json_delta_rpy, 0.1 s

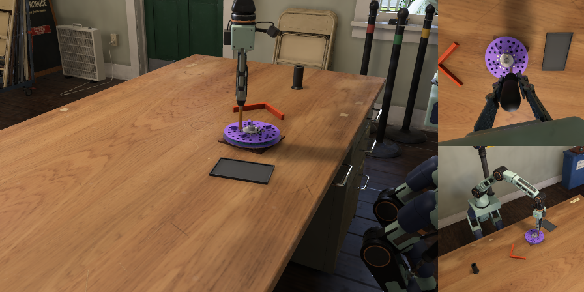R 572 284 155, 0 0 -100, -42 91 0, 32. Base. Camera 110 1312 509, 42 -81 -42, -89 -46 1

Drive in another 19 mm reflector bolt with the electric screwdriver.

{"arm": {"grip": 0.00}}
